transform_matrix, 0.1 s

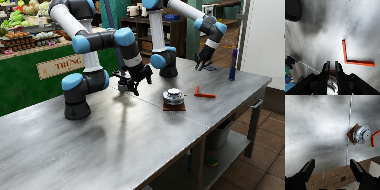R 463 -264 231, -1 34 -94, 1 94 34, 85. L 405 317 166, -31 -28 -91, 90 21 -37, 15. Camera 1184 -959 673, -65 62 -43, 70 71 -4
right matrix: -1.000 0.009 -0.009 0.463 0.005 0.939 0.344 -0.264 0.012 0.343 -0.939 0.231; gripper: 0.085
left matrix: -0.298 0.904 -0.308 0.405 0.936 0.214 -0.280 0.317 -0.188 -0.372 -0.909 0.166; gripper: 0.015

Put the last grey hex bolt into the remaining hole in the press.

right matrix: -1.000 0.009 -0.009 0.463 0.005 0.940 0.341 -0.264 0.012 0.341 -0.940 0.231
left matrix: -0.507 0.815 -0.280 0.388 0.859 0.452 -0.240 0.365 -0.069 -0.362 -0.929 0.164; gripper: 0.016
